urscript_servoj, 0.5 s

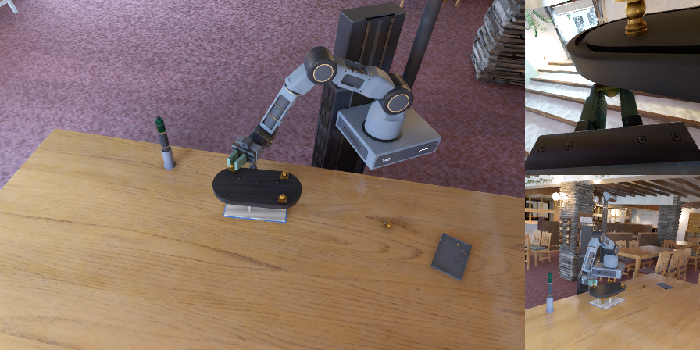R joints 104 58 94 127 75 21, 58 -608 140, 60 -80 3, 80 60 -1, 20. Torso joints 480. Base. Camera 969 -854 1088, -63 25 -73, 35 94 1
servoj([1.8147, 1.0198, 1.6486, 2.2119, 1.3059, 0.3686])
rq_move(200)
set_torso([0.480])
set_base([0.000, 0.000, 0.0000])

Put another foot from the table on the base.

servoj([1.8147, 1.0372, 1.6371, 2.2120, 1.3095, 0.3646])
rq_move(209)
set_base([0.000, 0.000, 0.0003])
